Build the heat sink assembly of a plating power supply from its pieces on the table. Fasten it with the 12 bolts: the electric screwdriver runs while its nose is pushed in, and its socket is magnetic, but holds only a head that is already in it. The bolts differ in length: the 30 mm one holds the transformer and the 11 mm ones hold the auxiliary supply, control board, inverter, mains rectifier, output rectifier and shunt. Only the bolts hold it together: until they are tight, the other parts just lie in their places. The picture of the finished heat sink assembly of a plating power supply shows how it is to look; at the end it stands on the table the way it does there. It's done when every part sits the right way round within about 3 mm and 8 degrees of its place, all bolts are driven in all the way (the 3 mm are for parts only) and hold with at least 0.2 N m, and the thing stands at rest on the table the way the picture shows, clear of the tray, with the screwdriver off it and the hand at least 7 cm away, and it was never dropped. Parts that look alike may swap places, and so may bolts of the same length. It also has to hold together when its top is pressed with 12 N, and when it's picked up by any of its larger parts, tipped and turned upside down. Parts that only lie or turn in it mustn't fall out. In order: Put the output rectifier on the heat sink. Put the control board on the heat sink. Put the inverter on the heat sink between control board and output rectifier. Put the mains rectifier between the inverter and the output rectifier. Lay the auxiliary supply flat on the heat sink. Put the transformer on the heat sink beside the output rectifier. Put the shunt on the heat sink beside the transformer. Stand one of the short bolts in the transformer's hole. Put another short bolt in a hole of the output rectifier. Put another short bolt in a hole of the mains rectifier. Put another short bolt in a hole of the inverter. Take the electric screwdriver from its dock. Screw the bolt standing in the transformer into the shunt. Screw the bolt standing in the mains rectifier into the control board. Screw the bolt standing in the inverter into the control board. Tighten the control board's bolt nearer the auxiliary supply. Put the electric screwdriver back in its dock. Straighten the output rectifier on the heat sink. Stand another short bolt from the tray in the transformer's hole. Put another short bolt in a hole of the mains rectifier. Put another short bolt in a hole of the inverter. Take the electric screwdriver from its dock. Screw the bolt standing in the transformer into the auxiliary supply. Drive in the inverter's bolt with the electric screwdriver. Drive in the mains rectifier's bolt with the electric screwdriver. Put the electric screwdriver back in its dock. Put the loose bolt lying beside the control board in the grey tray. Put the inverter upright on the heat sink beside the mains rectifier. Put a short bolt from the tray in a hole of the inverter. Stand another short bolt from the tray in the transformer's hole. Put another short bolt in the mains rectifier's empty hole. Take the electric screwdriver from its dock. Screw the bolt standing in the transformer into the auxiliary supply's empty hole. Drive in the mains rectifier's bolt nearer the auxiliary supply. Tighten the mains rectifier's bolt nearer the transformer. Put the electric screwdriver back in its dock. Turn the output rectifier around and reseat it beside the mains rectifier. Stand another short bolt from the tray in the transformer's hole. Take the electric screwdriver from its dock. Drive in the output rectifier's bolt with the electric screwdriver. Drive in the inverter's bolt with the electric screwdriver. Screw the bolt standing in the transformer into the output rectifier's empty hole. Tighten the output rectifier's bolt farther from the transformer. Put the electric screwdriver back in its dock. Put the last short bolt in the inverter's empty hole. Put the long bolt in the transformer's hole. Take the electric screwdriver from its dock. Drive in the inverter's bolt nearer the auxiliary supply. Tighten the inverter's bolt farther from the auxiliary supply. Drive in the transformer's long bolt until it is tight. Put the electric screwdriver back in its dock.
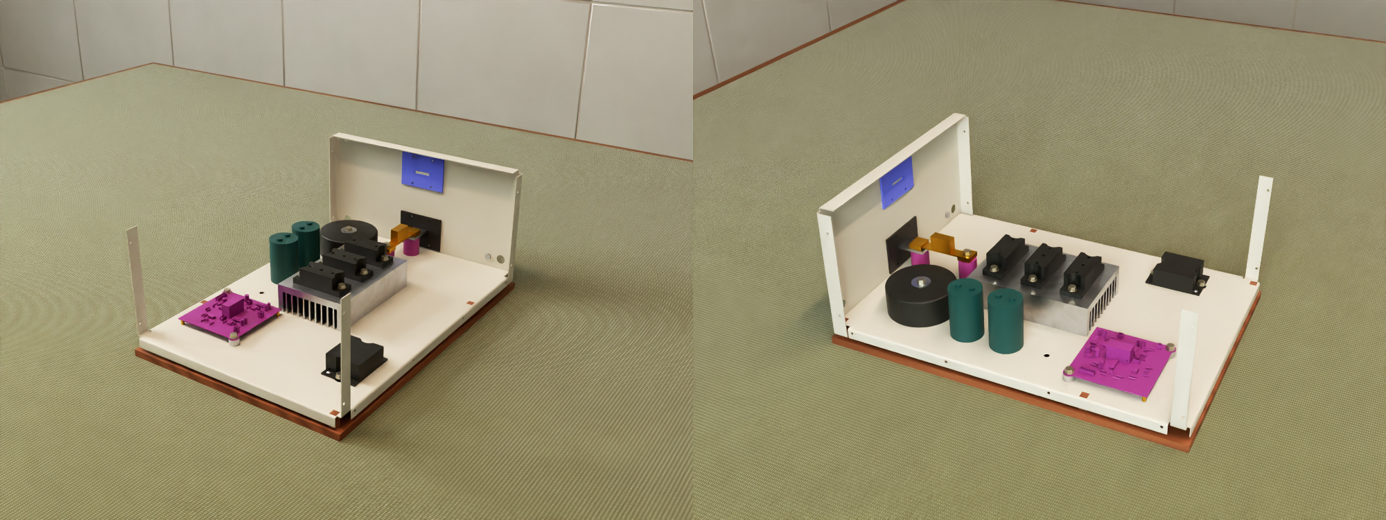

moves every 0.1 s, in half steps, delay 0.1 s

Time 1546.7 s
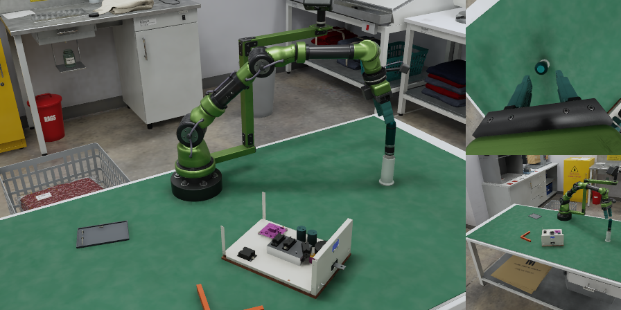C527 R612664630533594503514499401049e517616627

R447512440496474501500
R445526431494470505500
R445530427494470507495
R443532424494470507500
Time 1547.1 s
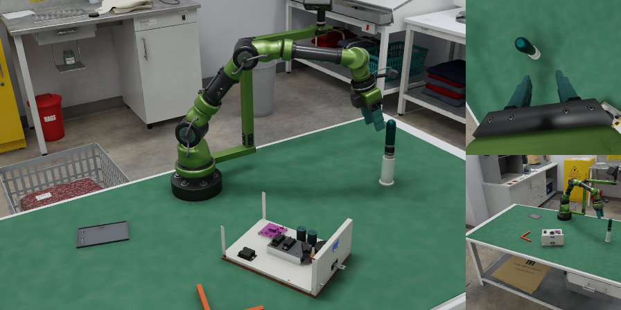C527 R601667617531595507532496405049e506607620

R443530424494468507500
R445532425494468507500
R447534426494468507500
R448536424492468506500
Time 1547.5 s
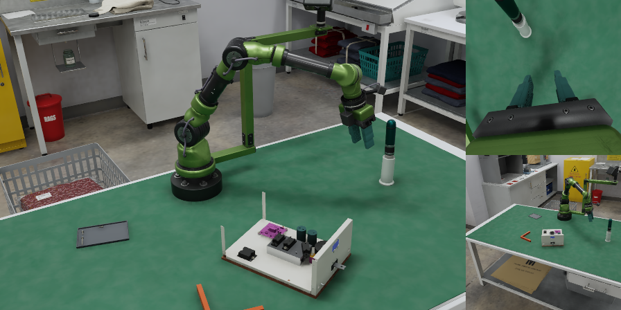C527 R589674601525596509553494415044e500605614

R448534422492468506496
R448534422494468507500
R448534424493468508500
R447532426494468507500
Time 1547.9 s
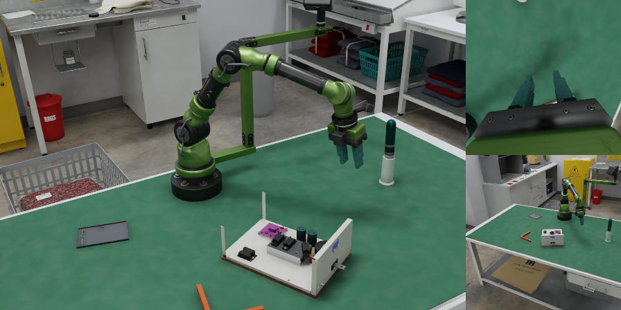C527 R577681584519598509572493431040e497605607

R447532426494468507500
R446532423494470507500
R446532423492470506500
R446532423492468506500
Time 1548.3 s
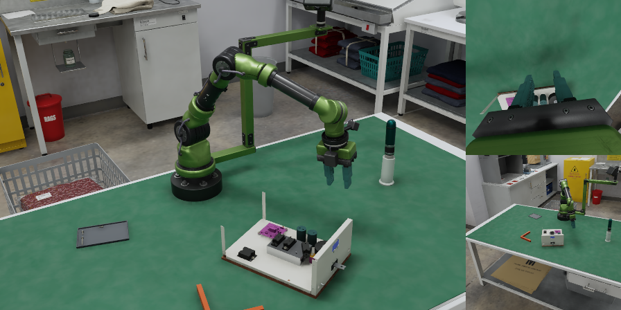C527 R566688568512599508586493450040e495607600

R445534425494468507500
R446534423494468507500
R446534423492468506500
R448534424492468506500
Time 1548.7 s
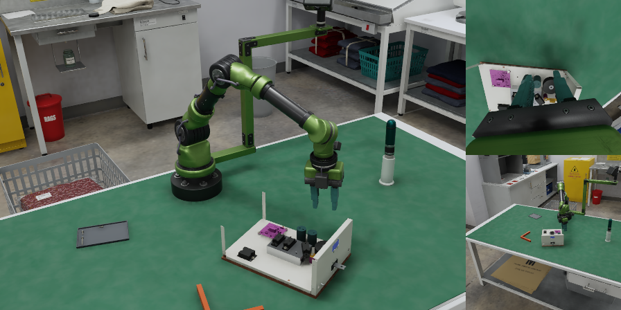C527 R554695551506600505596495472040e493610593

R449534426494470507500
R452532429494472507500
R458526437494474505500
R470518453495482503500
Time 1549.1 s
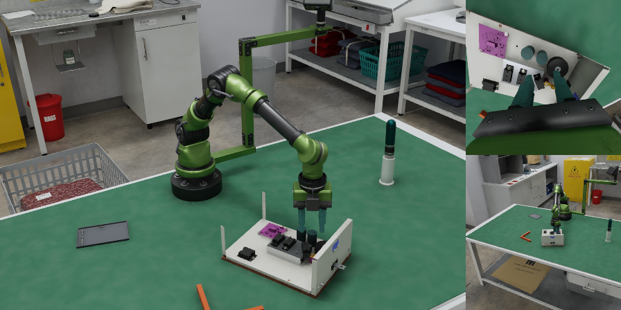C527 R543702536501600501600499494040e491615585

R481512471498490501500
R491504487
hold
hold
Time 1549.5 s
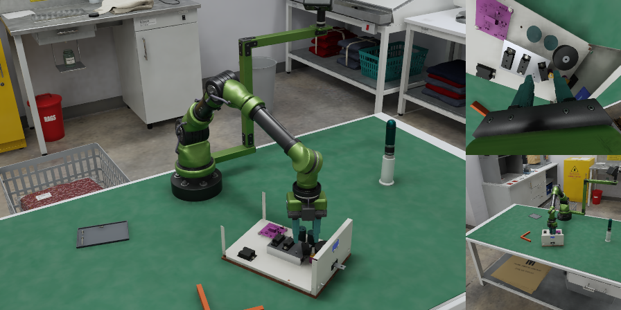C527 R540704530500600500600500500040e490618582

hold
hold
R500500500
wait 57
R500504500500500500496
R500508500504500501500
R500514500506500500495
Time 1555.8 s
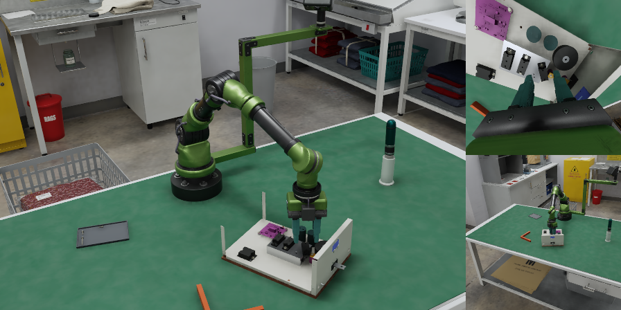C527 R540705531500600500600500500040e490618582

R500520500508500500500e498520479
R500524500508500500495
R500524500508500500500
R500520500504500499496
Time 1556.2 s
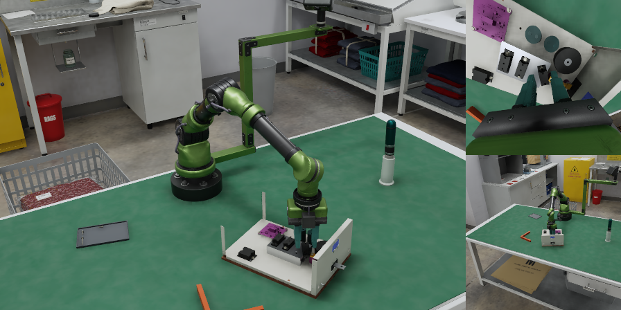C527 R540709531500600506600500500031e490621578

R501514498
R500508500
hold
R500500500
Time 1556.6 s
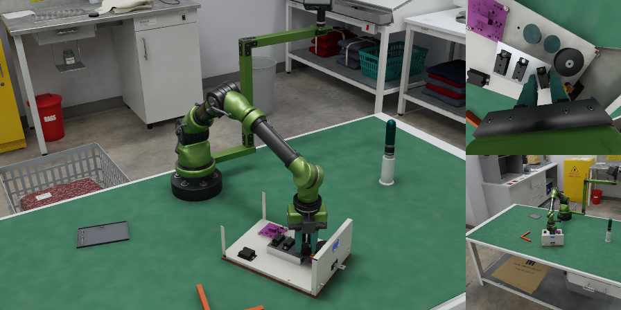C527 R540712531500600508600500500027e491623577

hold
hold
R500500500500500500497
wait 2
R500500500500500500497
hold
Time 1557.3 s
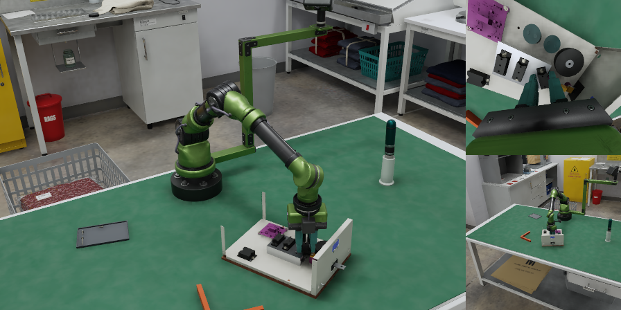C527 R540712531500600508600500500021e491623577

R500500500500500500497
hold
R500500500500500500497
hold
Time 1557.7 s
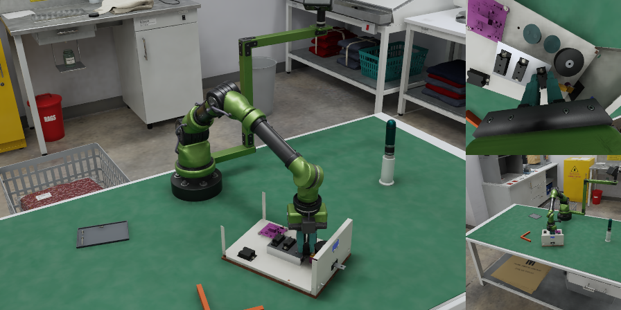C527 R540712531500600508600500500017e491623577

R500500500500500500497
hold
R500500500500500500497
R500500500500500500497
R500500500500500500497
hold
R500500500500500500497
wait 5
R500498500
R500494500
R500484500
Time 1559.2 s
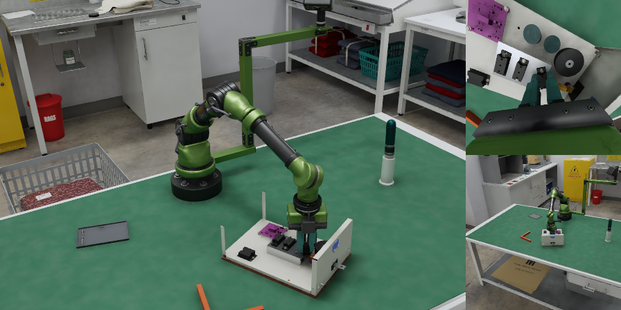C527 R540712531500600508600500500017e491623577

R500476500
R500474500
R500478500500496500500
R498486499500490500500
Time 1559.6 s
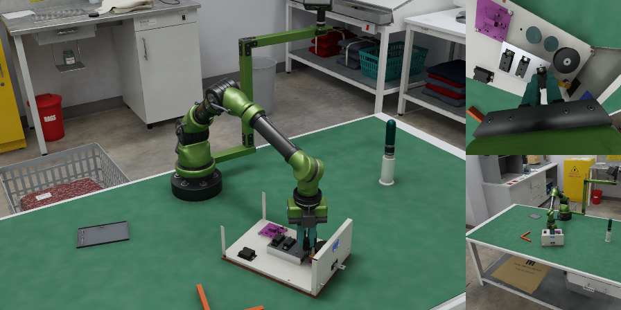C527 R540707531500600508600500501017e490622578

R498494499500484500500
R498498499500474500500
R499500502501468498500
R498502501501466498500
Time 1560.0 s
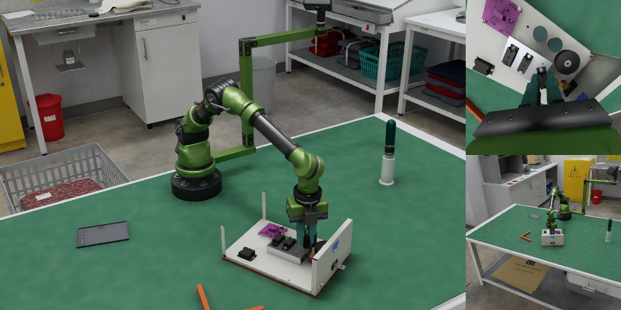C527 R539705530499600507599500516017e490621578

R498500501501464498500
R498500501501464498500
R499500502499464498500
R499500502498464499500
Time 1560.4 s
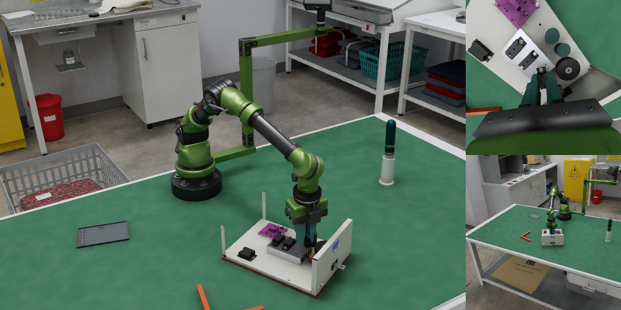C527 R539706531499600507591498541017e489621578

R499500502498464499500
R498500499501464498500
R496500499501464498500
R498500501501464498500
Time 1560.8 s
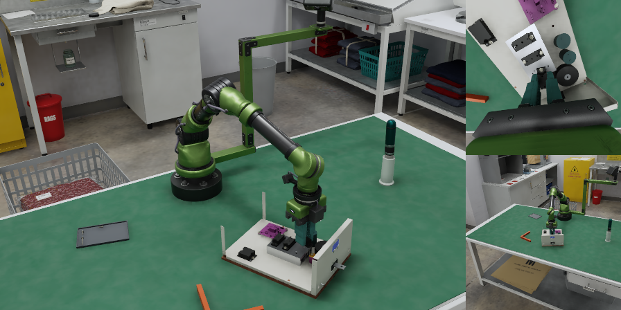C527 R538706531498600506577497564017e488621577

R499500502499464498500
R498500499499464498500
R498500499498464499500
R498500501500464500500
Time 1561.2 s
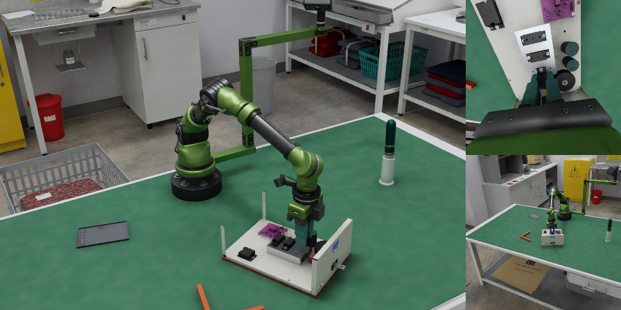C527 R538706531498600505557497582017e486621577

R498500501501464498500
R498500499501464498500
R500500500499464498497
R498500499499464498500
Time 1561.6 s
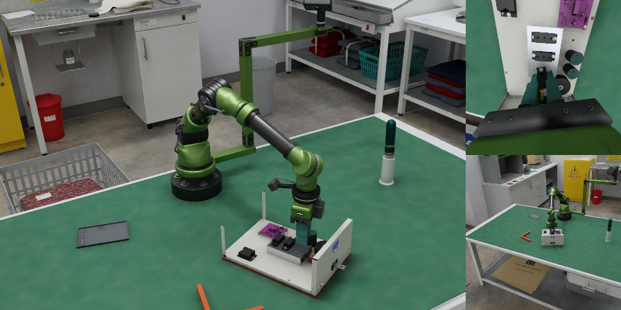C527 R538706531498600504532497595017e485621577

R498500499499464498500
R499500502500464500500
R499500502500464500500
R498500501501464498500e488502492
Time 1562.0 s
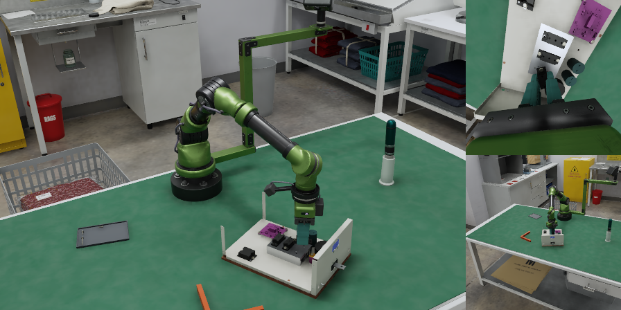C527 R537706531498600503506497600017e484621576

R498500501501464498500
R498500499499464498500
R500500500499464498500
R498500499501464498500
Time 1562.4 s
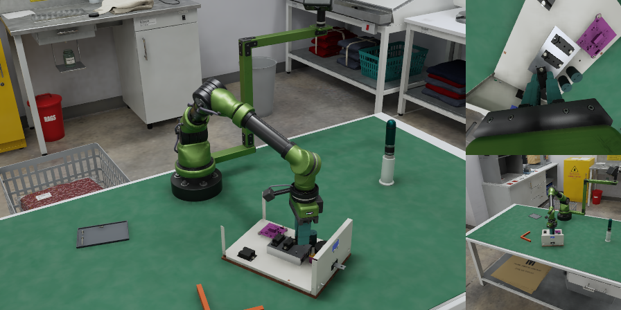C527 R537706531499600502479498598017e482621575

R499500502501464498500
R498500501498464499500
R498500501498464499500
R498500499501464498500
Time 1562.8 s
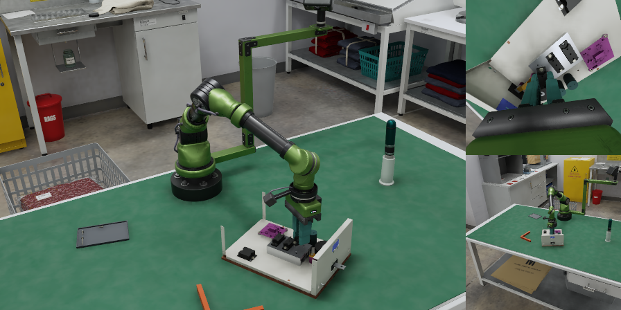C527 R537706531499600501453498588017e481621575

R498500499501464498500
R499500502499464498500
R499500502499466498500
R498502501501468498500
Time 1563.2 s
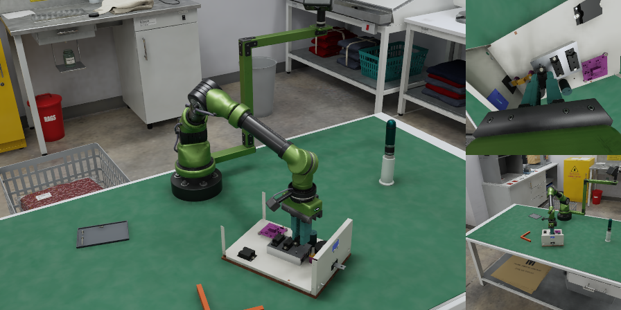C527 R537706531500600501431500573017e479621574

R498506499501470498500
R500512500500478500500
R500516500500488500500
R500516500
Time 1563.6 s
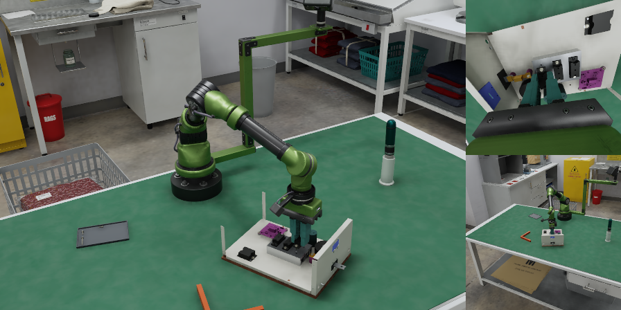C527 R537708531501600501419500558017e478621573

R500512500
R500506500500500500500
hold
hold
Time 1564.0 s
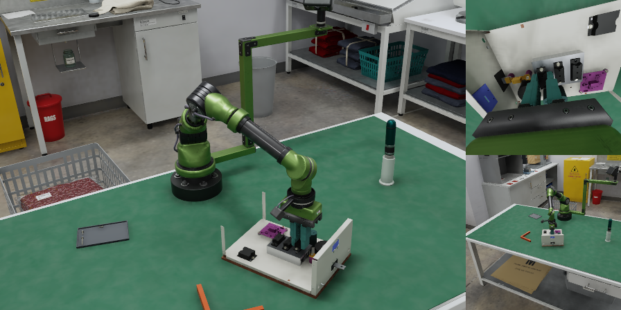C527 R537710531501600501418500557017e478622573

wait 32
R500500500500500500497
hold
hold
hold
hold
hold
hold
hold
hold
hold
hold
hold
hold
hold
hold
hold
hold
hold
hold
R500502500
R498504499
hold
hold
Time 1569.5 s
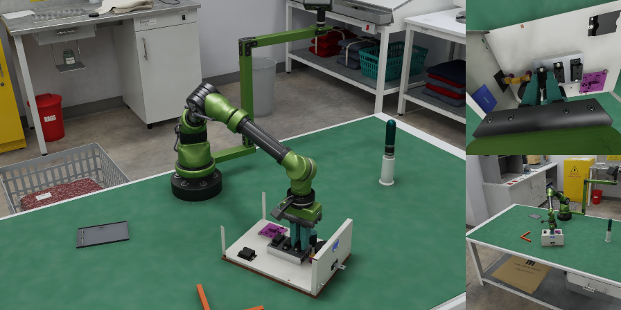C527 R536710531501600501418500557017e478622573

hold
hold
hold
hold
R502500501
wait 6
R500502500
R500506500
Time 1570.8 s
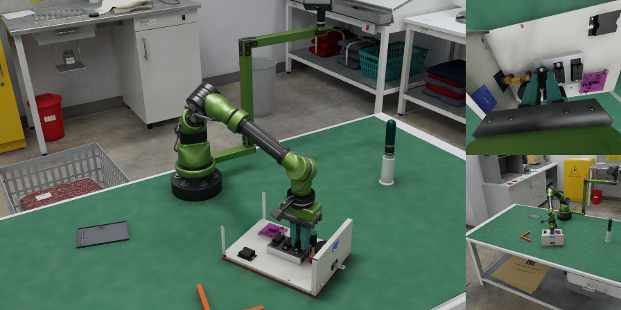C527 R537710531501600501418500557017e478623572

R500510500
R500510500
R500508500
R500508500
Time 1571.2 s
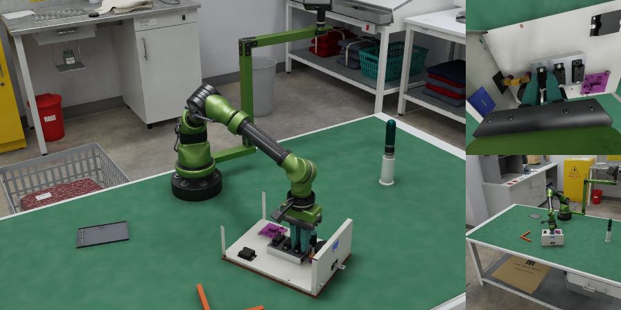C527 R537712531501600501418500558017e478623572

R500508500
R500510500500500500497
R500508500500500500497
R500504500500500500497
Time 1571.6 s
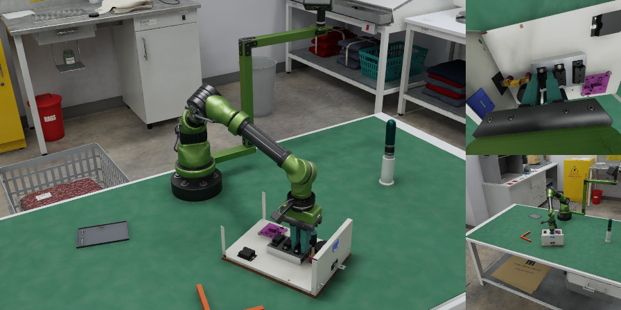C527 R537712531501600501418500558017e478623572

R500502500500500500497
R500502500500500500497
hold
R500502500500500500497
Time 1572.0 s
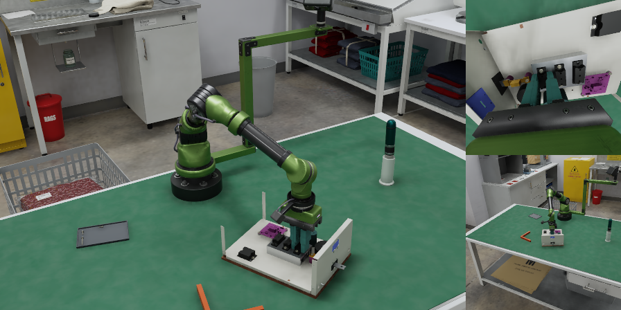C527 R537712531501600501418500558017e478623572

hold
hold
hold
Re515490513
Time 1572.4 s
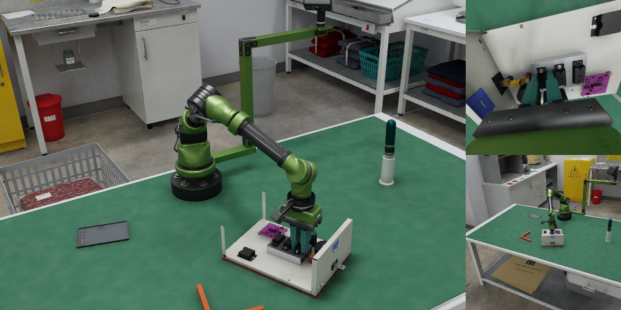C527 R537712531501600501418500558017e478623572

hold
hold
hold
hold
